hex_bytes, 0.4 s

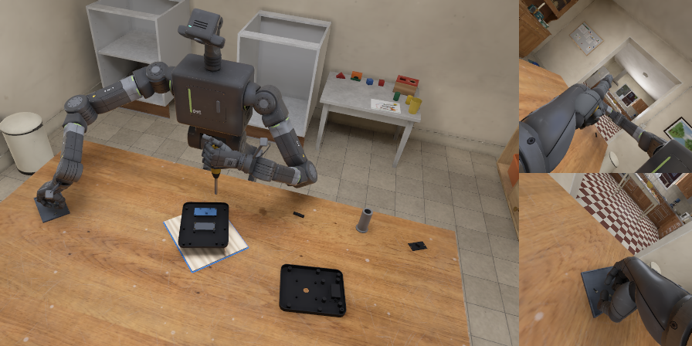R -691 1097 1031, 0 100 1, -98 0 19, 3, tips 18 34 107, 19 60 108, 6 43 75, -10 40 66, -22 39 59. L -127 779 1077, -68 -11 72, 70 19 69, 0, tips 66 -95 80, 21 -37 71, 5 -34 68, -11 -36 71, -29 -44 73. Base. Camera 1126, 5 65 76, 100 -7 0

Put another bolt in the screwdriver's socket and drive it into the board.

81E8058427FD80B7FFF7A800800800800800800800800800800800800800800800800800800800800800FFF800800800800800800800800800800800800800800800800800800
